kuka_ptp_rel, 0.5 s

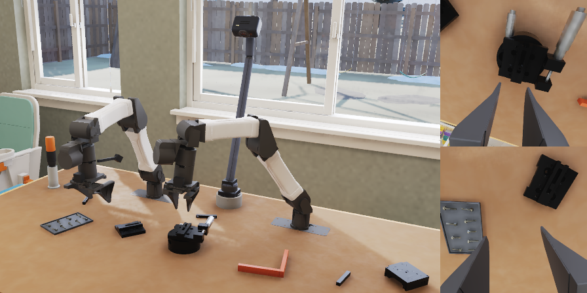R joints 0 26 74 82 88 2, 397 -296 118, -2 3 -100, 4 100 3, 75. L joints 39 36 52 83 92 51, 375 6 137, 14 -7 -99, -19 98 -10, 36. Camera 1555 667 728, -87 -40 -28, -42 91 2

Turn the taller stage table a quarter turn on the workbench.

L: PTP_REL {A1 -0.67, A2 4.35, A3 0.12, A4 0.70, A5 -1.20, A6 -0.53}
